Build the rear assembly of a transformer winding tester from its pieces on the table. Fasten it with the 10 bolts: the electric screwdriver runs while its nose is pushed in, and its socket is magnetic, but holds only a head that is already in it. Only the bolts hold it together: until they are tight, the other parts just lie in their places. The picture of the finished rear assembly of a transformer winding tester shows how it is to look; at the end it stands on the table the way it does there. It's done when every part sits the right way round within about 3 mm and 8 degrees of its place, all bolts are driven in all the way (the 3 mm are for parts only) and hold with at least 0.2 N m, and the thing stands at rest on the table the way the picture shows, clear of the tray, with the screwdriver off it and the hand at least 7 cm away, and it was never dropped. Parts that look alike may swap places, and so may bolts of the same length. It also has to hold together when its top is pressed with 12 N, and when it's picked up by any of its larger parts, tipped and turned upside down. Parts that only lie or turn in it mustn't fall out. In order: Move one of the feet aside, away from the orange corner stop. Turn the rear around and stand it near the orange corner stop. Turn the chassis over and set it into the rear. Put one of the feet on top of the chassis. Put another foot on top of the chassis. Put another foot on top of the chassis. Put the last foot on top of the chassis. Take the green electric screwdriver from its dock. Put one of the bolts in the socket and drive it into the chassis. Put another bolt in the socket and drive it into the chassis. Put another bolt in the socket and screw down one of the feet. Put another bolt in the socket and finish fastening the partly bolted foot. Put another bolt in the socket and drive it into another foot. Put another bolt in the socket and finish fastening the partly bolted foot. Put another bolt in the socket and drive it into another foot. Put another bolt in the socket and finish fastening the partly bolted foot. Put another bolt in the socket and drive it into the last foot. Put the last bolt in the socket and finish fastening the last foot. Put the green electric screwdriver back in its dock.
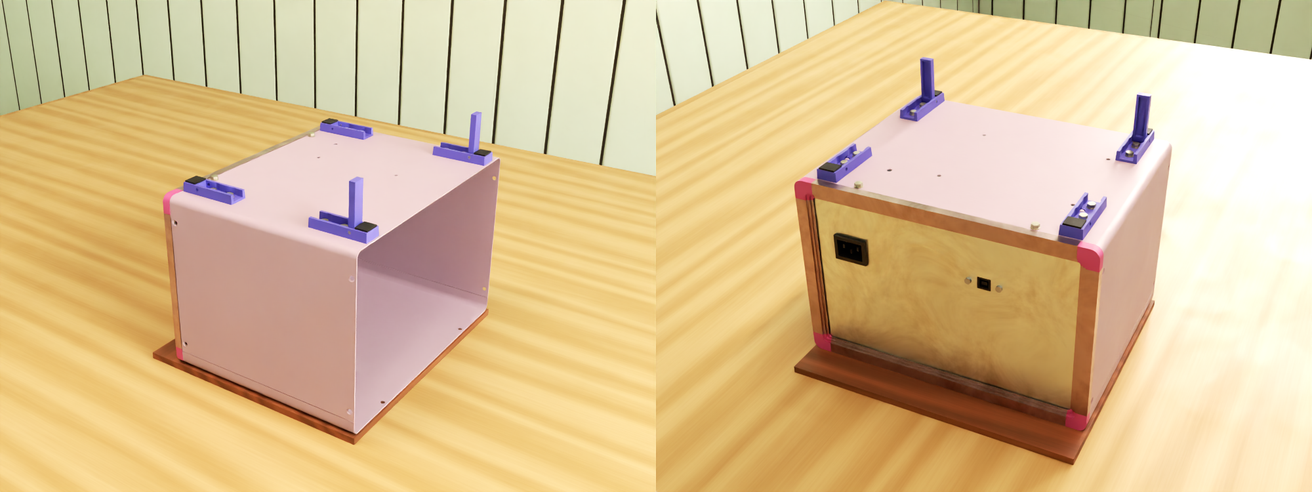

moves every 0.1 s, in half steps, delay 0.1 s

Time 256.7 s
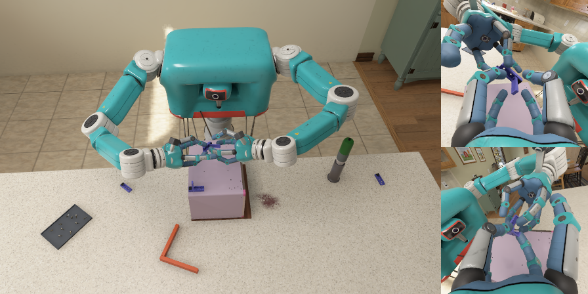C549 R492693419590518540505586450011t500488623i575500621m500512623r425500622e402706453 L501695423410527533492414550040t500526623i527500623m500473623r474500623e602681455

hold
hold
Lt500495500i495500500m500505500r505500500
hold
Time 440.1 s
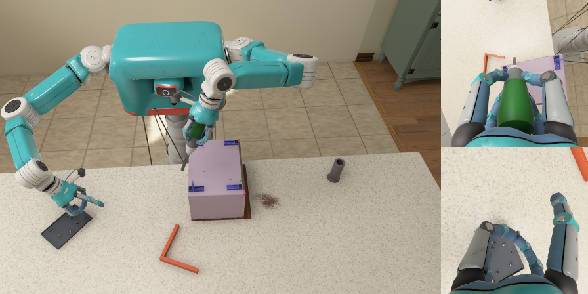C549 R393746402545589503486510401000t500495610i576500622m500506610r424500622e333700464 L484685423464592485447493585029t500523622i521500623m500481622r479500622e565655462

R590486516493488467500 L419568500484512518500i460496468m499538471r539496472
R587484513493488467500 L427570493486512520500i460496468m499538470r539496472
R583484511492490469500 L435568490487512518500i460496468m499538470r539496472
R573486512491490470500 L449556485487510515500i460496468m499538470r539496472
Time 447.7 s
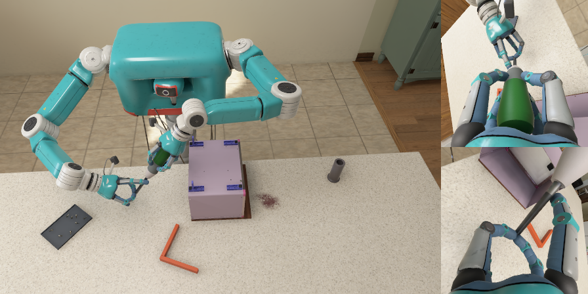C549 R433739409581558507508501400000t500495610i575500622m500506610r424500622e344716461 L455709417442578476461499592029t500523622i521500623m500481622r479500622e554674452

R499498501 Li460496468m499538471r539495471
Li460496468m499538471r539495471
Li460496468m499538470r539495471
Li460496468m499538470r539495471
Li460496468m499538471r539495471
Li460496468m499538471r539495471
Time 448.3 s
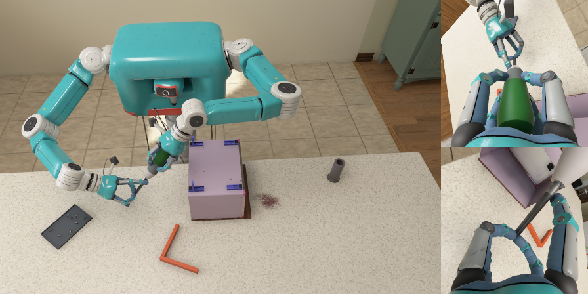C549 R433740409581558507508501400000t500495610i575500622m500506610r424500622e344716461 L455709417442578476461499592029t500523622i521500623m500481622r479500622e554674452

R499498501 Li460496468m499538471r539495471
Li460496468m499538470r539495471
Li460496468m499538470r539495471
Li460496468m499538471r539495471
Li460496468m499538471r539495471
Li460496468m499538470r539495471
Li460496468m499538470r539495471
Li460496468m499538470r539495471
R501496504 Li460496468m499538471r539495471
R503496503 Li460496468m499538471r539495471
R503496503 Li460496468m499538471r539495471
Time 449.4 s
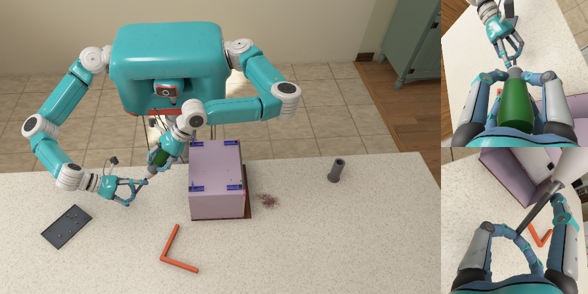C549 R433740409581558507508501400000t500495610i575500622m500506610r424500622e344716461 L455709417442578476461499592029t500523622i521500623m500481622r479500622e554674452

Rt500502498m500496497 Li460496468m499538470r539495471
Rt500500501m500499500 Li460496468m499538470r539495471
Rt500498500m500502500 Li460496468m499538471r539495471
Rt500497500m500503500 Li460496468m499538471r539495471
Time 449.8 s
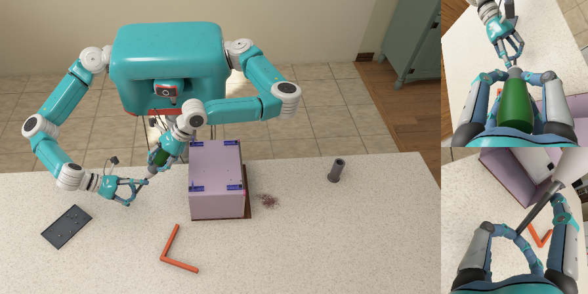C549 R433740409581558507508501400000t500495611i575500622m500506610r424500622e344716461 L455709417442578476461499592029t500523622i521500623m500481622r479500622e554674452

Rt500496500m500504500 Li460496468m499538471r539495472
Rt500494500i506500497m500505500r494500497 Li460496468m499538470r539495471
Rt500495500i513500493r488500493 Li460496468m499538470r539495471
Ri514500492r486500491 Li460496468m499538470r539495471
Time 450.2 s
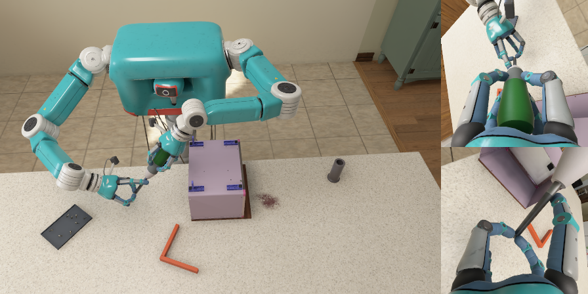C549 R433740409581558507508501400006t500491611i576500621m500510610r423500622e344716461 L455709417442578476461499592029t500523622i521500623m500481622r479500622e554674452

Ri513500491m500501501r486500491 Li460496468m499538471r539495471
Ri510500493r490500493 Li460496468m499538471r539495471
R499498501r493500495 Li460496468m499538470r539495471
R496498501i504500497 Li460496468m499538470r539495471
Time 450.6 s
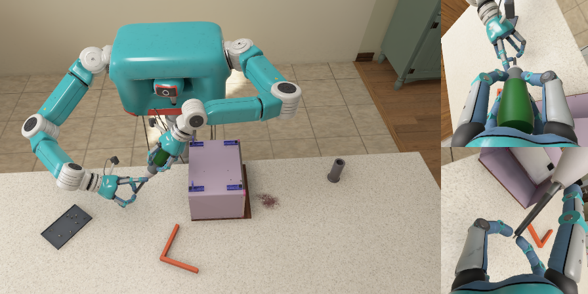C549 R433740409581558507508501400012t500487611i592500612m500512611r408500612e344716461 L455709417442577476461499592029t500523622i521500623m500481622r479500622e554674452

R492502500r498500498 Li460496468m499538471r539495471
R484506498i501500499 Li460496468m499538471r539495471
R482508498 Li460495468m499538471r539495471
R483508497r498500498 Li460495468m499538470r539495471
